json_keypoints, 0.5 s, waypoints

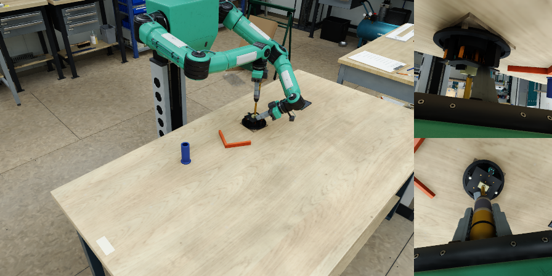R 500 94 204, 2 1 -100, -49 87 0, 30. L 532 90 63, -68 -46 -57, 56 -83 0, 0. Base. Camera 1391 -1075 960, -59 55 -59, 68 74 0
{"right": {"points": [497.5, 93.0, 324.0, 512.4, 72.0, 204.1, 487.8, 116.0, 203.9]}, "left": {"points": [613.9, 145.0, 131.8, 537.9, 81.6, 63.4, 526.7, 98.2, 63.3]}, "base": [0.0, 0.0, 0.000]}

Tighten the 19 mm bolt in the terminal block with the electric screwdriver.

{"right": {"points": [497.8, 93.7, 318.3, 509.0, 76.9, 198.3, 489.1, 112.3, 198.3]}, "left": {"points": [612.8, 144.9, 127.7, 537.0, 81.9, 58.5, 525.8, 98.5, 58.4]}, "base": [-0.1, -0.1, 0.000]}
